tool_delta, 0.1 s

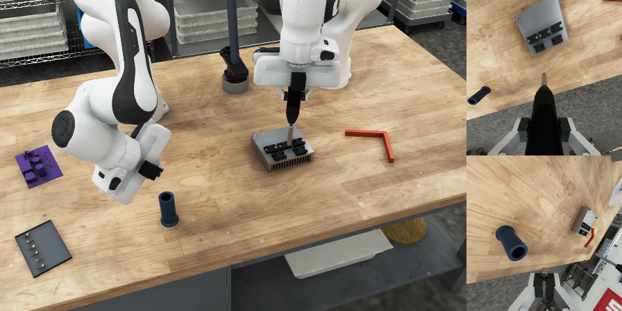R -185 740 747, 50 78 38, 52 -61 60, 3. L 150 608 876, 1 100 -3, 100 -1 -4, 34. Camera 917, 0 68 74, 100 0 0

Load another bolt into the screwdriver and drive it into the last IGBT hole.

R477537524485499529502 L492496503500499500466
